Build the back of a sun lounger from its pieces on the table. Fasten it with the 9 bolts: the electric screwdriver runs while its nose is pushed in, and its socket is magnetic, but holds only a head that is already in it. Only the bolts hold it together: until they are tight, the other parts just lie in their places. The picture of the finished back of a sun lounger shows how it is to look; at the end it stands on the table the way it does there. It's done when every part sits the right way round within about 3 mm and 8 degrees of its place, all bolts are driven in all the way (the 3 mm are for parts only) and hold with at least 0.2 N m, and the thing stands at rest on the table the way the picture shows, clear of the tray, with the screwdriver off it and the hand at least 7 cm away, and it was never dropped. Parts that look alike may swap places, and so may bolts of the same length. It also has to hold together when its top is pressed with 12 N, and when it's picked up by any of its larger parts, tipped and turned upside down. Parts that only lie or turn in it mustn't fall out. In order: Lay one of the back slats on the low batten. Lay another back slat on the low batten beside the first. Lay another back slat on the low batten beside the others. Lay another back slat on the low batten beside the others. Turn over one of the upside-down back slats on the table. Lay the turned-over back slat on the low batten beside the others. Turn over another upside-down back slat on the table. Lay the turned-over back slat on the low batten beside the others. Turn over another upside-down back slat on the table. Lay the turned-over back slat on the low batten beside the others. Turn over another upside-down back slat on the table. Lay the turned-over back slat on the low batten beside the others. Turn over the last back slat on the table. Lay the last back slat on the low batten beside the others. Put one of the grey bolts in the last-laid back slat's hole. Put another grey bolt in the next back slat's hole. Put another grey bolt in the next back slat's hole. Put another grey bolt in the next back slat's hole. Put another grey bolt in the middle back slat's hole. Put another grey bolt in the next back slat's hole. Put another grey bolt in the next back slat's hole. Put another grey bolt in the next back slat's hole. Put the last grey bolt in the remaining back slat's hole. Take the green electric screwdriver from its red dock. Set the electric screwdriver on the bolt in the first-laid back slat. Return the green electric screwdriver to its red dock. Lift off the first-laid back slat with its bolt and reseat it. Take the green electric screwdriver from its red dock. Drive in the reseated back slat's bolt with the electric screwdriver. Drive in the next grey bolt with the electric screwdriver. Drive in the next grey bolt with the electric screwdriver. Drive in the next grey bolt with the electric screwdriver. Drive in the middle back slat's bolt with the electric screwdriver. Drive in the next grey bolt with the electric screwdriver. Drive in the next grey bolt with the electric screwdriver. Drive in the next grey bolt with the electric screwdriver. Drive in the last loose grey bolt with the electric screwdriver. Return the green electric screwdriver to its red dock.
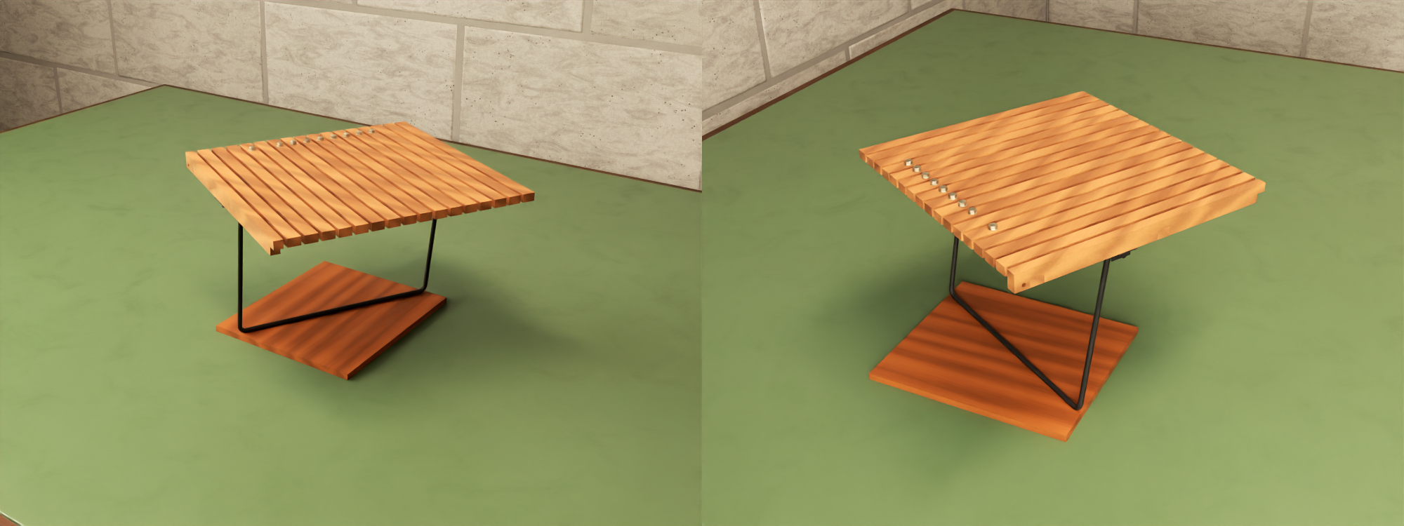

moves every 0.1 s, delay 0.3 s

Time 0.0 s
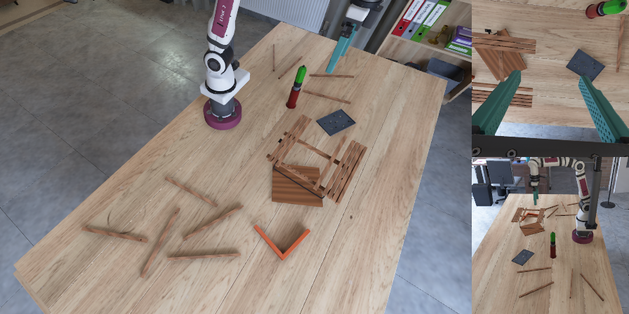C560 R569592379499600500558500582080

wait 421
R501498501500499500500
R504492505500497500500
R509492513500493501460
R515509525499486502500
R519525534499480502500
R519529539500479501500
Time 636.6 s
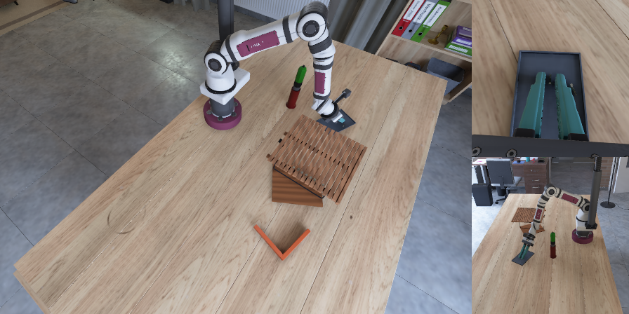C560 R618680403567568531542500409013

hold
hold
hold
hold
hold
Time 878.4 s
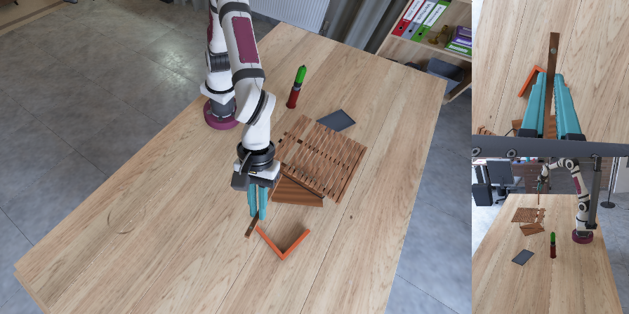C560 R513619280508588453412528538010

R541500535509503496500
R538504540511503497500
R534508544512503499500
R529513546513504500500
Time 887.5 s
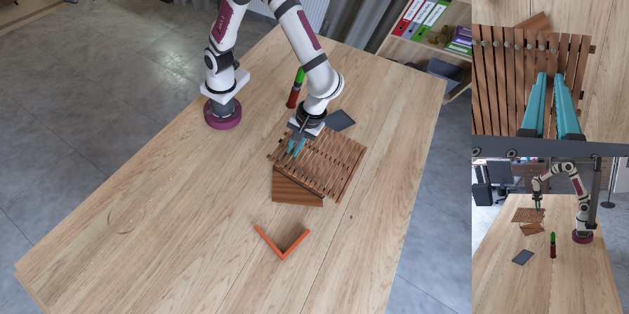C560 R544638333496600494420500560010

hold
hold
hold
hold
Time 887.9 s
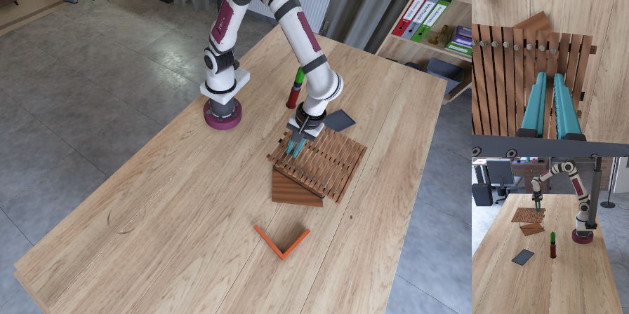C560 R544639333496600494420500560010

hold
hold
hold
hold
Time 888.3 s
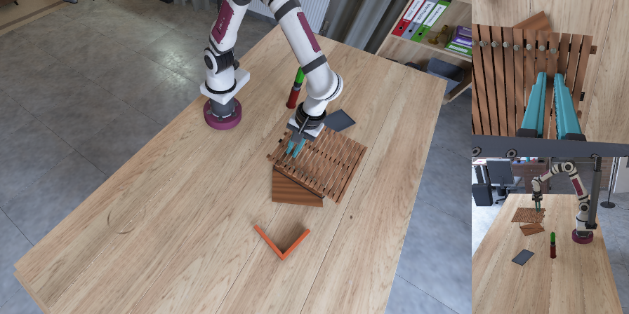C560 R543639333496600494420500560010

hold
hold
hold
hold
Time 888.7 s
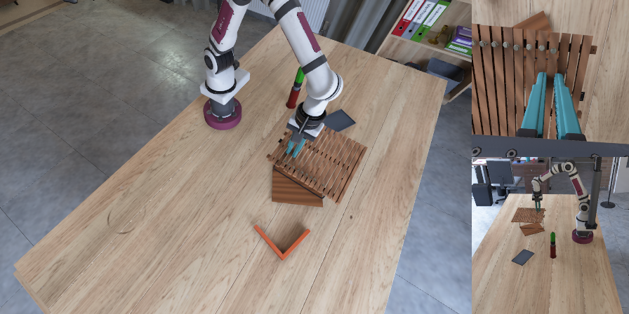C560 R543639333496600494420500560010

hold
hold
hold
hold
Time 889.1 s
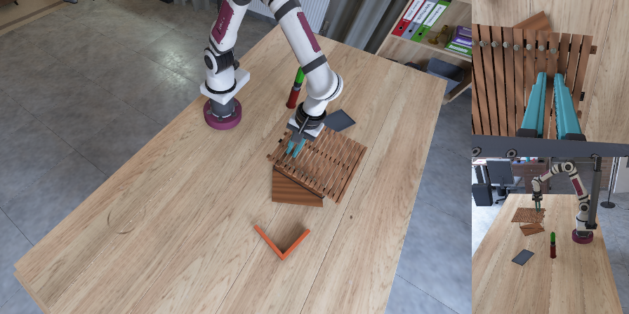C560 R543639333496600494420500560010

hold
hold
hold
hold
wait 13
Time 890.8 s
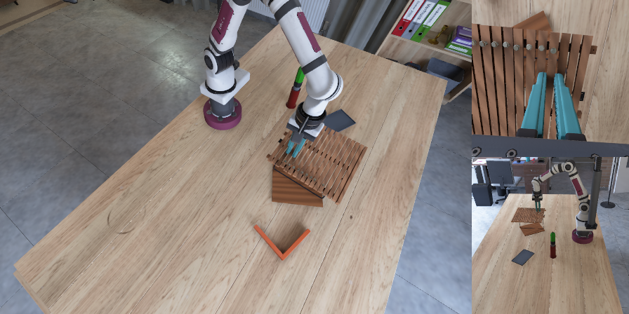C560 R543639333496600494420500560010

hold
hold
hold
hold
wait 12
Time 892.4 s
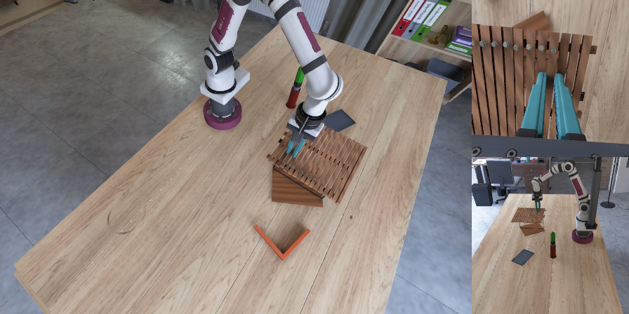C560 R543639333496600494420500560010

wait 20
R500500500500500500515
R500500500500500500507
hold
hold
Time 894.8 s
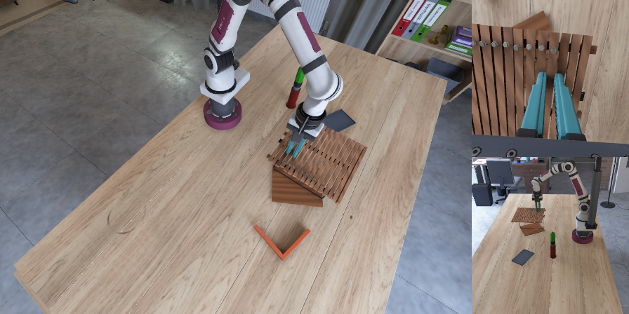C560 R543639333496600494420500560010

hold
hold
hold
hold
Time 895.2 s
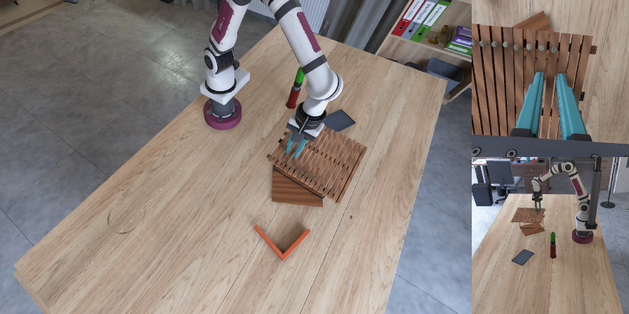C560 R543639333496600494420500560017

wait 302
R500497501
R498486505
R495478512501501499539
R487479525503502498500
R482484537504502497500
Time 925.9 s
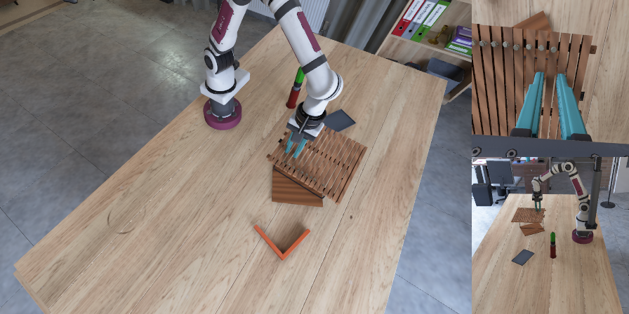C560 R543638334496600494420500560017

R485490545505500496500
R493495548506497496500
R509497547506493496500
R523499546507490497500
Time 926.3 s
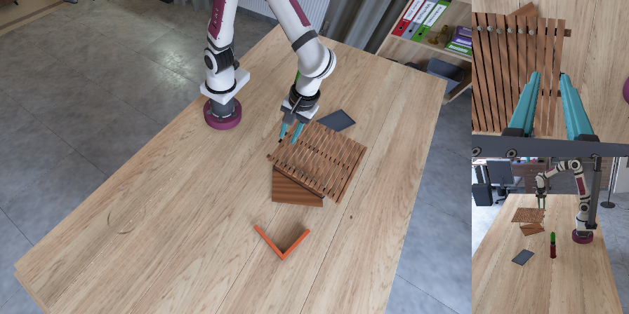C560 R539630344499600496421502561034

R532502544507487498500
R535503543507486497500
R532503543507486497500
R529503544507486497500
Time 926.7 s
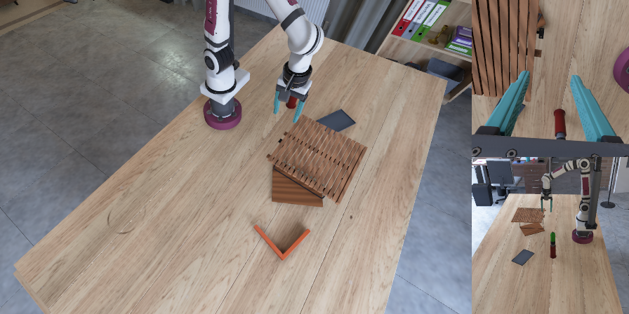C560 R542628364505600503416502554056

R526503546507486498500
R523503548507486498500
R519503550507487498500
R516502550507487498500
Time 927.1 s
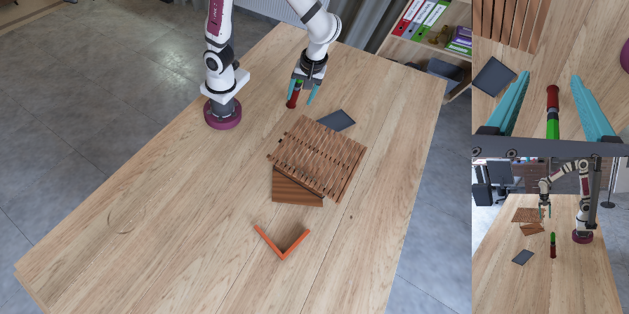C560 R555629383505599513406501535056

R512502550507487499500
R508502547506488499500
R505501537505491499500
R503500525504494499500
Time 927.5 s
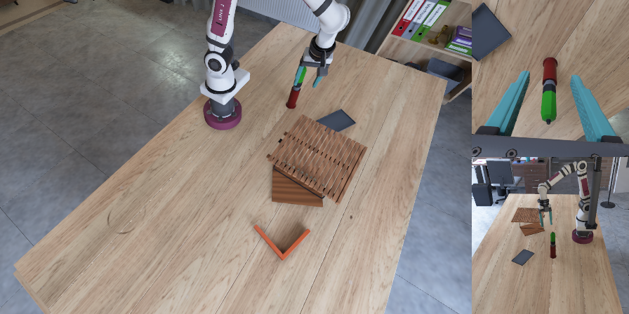C560 R564630404503598522401500515056

R501500512503497500500
R500500504502499500500
hold
hold
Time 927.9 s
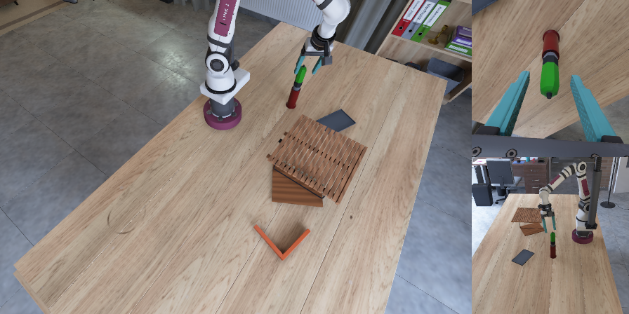C560 R566631420500596527400500501056

hold
hold
hold
hold
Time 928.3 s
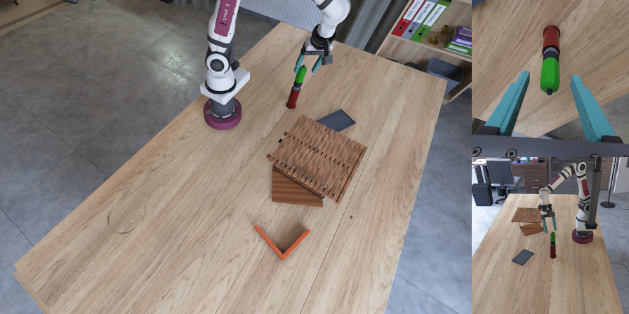C560 R566631421500596529400500500056

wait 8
R500502501
R500511503
R499520506
R499527508499500500500
R500530509
R500530508
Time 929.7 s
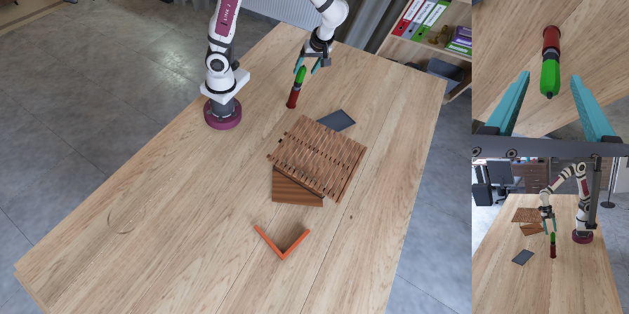C560 R566634422500596529400500500056

R499526508500500499500
R499518506
R500510503
R500505502
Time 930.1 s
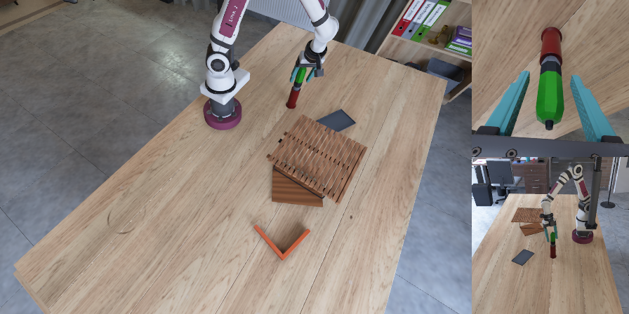C560 R566647426499596528400499499056

hold
R500500501
R500500501500500500460
R500500500500500500460
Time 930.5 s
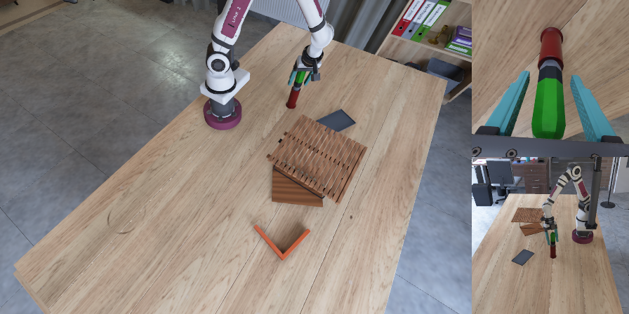C560 R566651427500596528400500499056

R500500500500500500460
R500500500500500500460
R500500500500500500469
hold
hold
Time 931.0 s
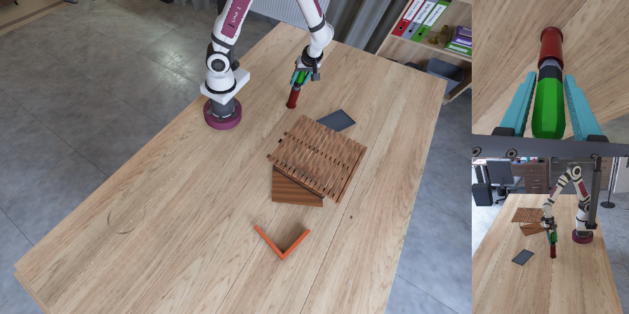C560 R566652427500596528400500499038

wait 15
R500496500
R500485500
R500472500
R500462500
R500457500
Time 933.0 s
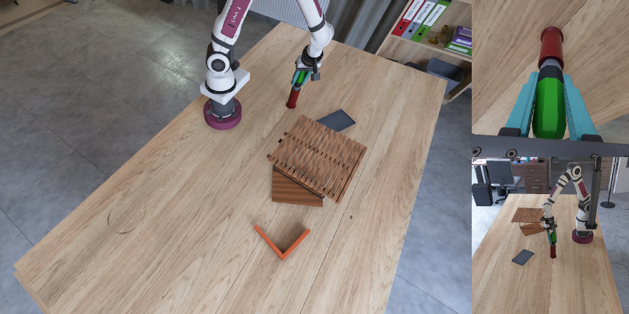C560 R566651427500596528400500499031

R500457500
R501457499500501500500
R501457496500503500500
R501459487500509500500
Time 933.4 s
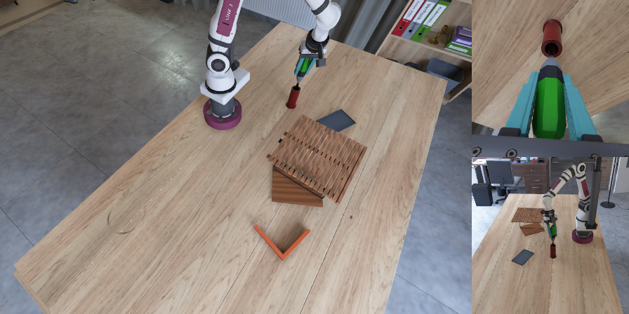C560 R566636427501596528400501500031

R501467470499520499500
R501476457498530498500
R499481450498535497500
R497483448497535498500
